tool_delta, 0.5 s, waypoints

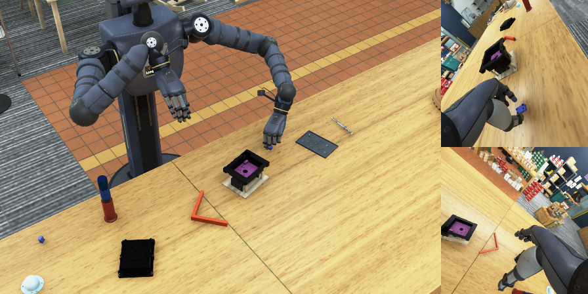R -146 1032 1334, 0 100 0, 57 0 -82, 96, tips 15 -12 123, 21 106 124, 4 106 125, -13 107 122, -28 104 102. L 190 1386 1551, 0 100 0, 47 0 88, 17, tips 15 -24 124, 15 -69 126, 6 -44 74, -10 -40 66, -22 -39 60. Base. Camera 1415, 0 67 74, 100 1 0

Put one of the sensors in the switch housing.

R500499500 L502504514500500500499t500500500i500500500m500500500r500500500l501500500 B500500500
